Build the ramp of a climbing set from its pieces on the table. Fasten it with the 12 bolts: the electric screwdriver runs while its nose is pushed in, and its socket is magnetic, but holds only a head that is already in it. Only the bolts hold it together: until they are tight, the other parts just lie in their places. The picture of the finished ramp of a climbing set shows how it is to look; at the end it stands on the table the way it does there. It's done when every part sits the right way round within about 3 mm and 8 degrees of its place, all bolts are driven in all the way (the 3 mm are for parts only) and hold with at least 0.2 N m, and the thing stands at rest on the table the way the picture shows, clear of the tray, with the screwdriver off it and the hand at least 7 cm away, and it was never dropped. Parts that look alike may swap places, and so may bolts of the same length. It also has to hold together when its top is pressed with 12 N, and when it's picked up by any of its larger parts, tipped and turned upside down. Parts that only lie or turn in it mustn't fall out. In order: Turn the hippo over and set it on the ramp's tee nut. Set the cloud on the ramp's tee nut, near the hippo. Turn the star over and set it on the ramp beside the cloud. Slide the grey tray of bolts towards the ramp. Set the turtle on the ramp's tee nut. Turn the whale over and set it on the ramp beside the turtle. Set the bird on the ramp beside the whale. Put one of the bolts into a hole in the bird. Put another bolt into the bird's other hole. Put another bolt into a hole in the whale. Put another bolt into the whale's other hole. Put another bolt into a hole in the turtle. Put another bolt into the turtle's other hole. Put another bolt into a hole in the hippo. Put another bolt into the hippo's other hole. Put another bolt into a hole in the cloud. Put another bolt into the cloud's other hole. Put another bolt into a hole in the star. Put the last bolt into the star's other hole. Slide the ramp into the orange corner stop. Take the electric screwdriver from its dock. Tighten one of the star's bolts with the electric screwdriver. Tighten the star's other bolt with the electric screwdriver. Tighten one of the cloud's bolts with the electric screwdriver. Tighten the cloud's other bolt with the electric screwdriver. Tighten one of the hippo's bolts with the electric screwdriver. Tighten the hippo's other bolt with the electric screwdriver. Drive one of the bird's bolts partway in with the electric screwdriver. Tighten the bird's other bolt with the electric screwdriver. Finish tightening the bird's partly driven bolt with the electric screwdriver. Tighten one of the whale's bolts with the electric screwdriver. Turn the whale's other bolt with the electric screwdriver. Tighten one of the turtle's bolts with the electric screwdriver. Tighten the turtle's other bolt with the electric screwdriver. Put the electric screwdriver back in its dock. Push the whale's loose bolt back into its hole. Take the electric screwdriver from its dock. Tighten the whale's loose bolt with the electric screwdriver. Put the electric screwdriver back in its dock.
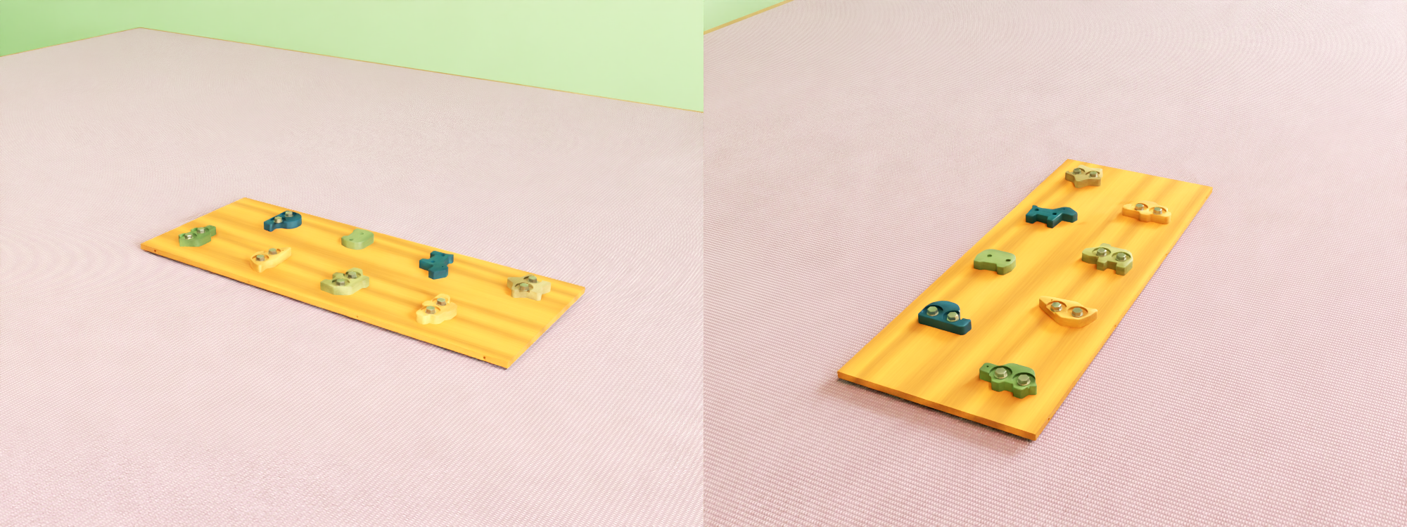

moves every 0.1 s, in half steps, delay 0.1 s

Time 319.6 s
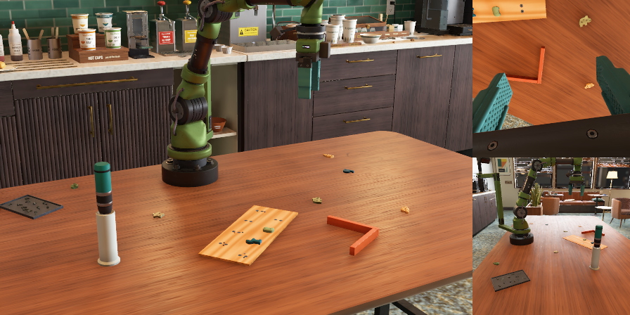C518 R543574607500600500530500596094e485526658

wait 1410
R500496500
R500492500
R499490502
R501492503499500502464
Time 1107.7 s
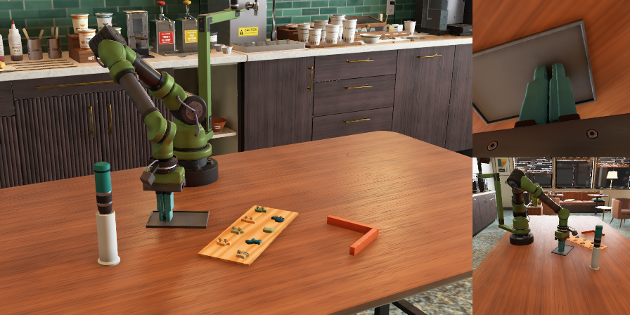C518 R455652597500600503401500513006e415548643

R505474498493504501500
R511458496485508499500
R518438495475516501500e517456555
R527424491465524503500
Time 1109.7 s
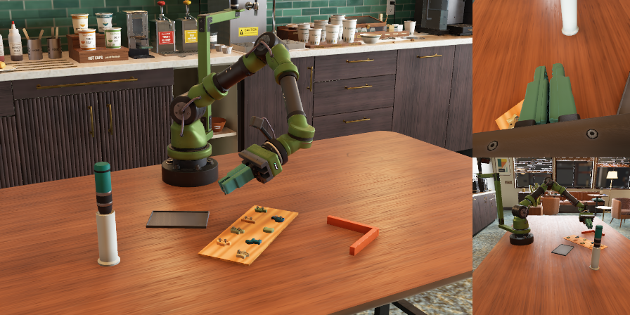C518 R494622560417537458454498589006e525560649

R537562438492524507500
R534560441494516504500
R529558447496510503500
R523550458498506504500
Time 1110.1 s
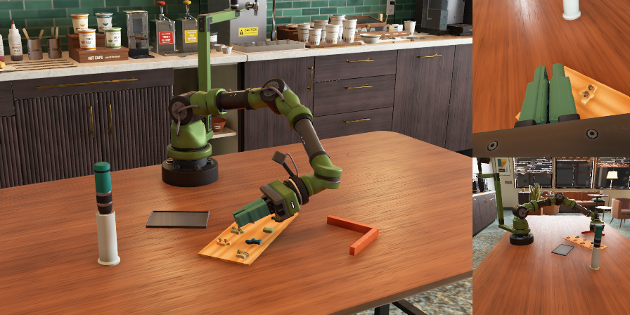C518 R501636548410533470468500595006e525587632

R515538470
R510526480
R504514491497498501500
R502506496
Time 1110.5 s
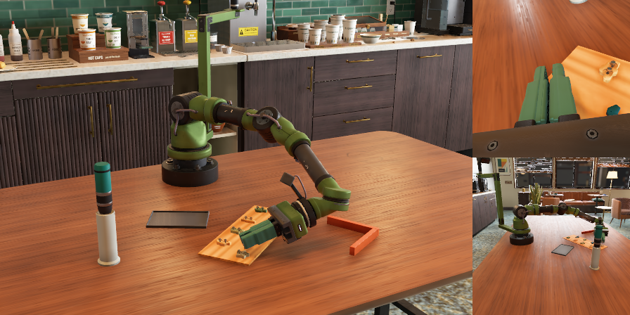C518 R503643543410531471469500595006e521599626

R503502499
hold
hold
R500498500
hold
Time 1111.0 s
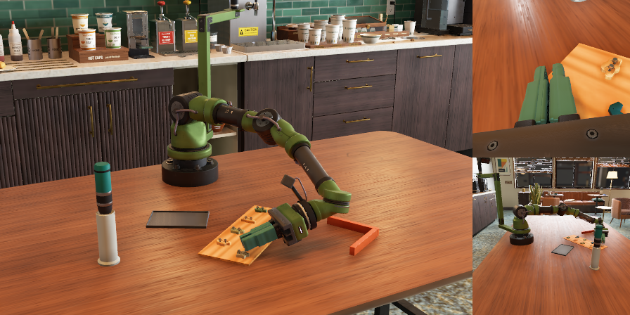C518 R503643543410531470469501595006e521599626

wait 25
R500502500
R500504500
R500506500
R500506500
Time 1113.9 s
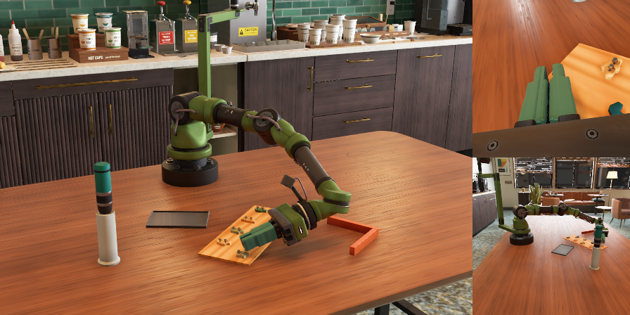C518 R503643543410531470469501595006e521599626

R500508500
R500508500
R500506500
hold
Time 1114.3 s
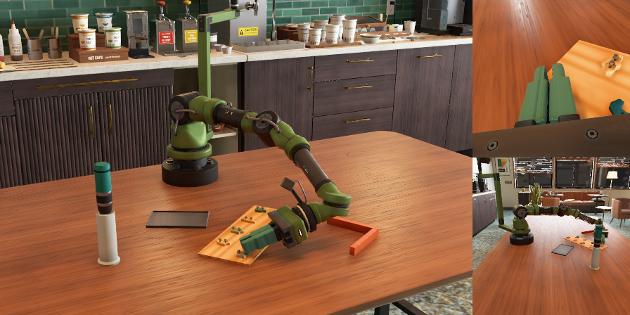C518 R503645543410531470469501595006e521600625

R500502500
R500504500
hold
hold
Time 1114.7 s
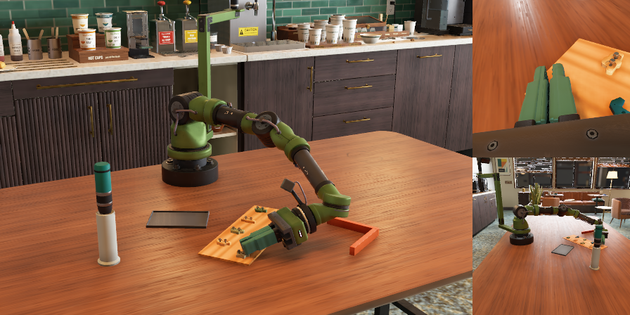C518 R503646543410531470469501595006e520601625

hold
hold
hold
hold
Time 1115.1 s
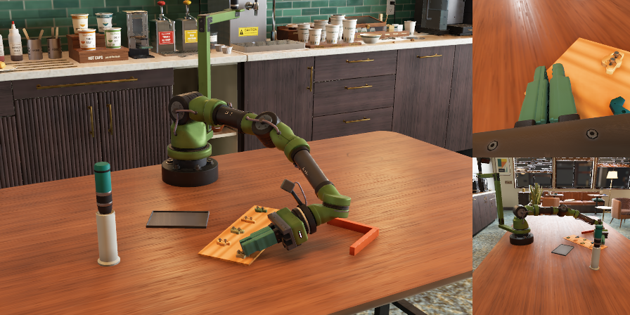C518 R503646543410531470469501595006e520601625

hold
hold
hold
hold
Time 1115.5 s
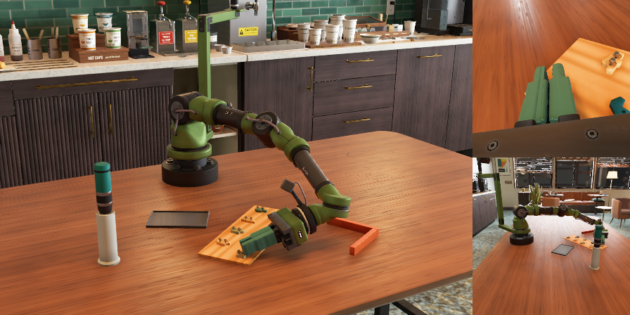C518 R503646543410531470469501595006e520601625

R500500500500500500516
hold
hold
hold
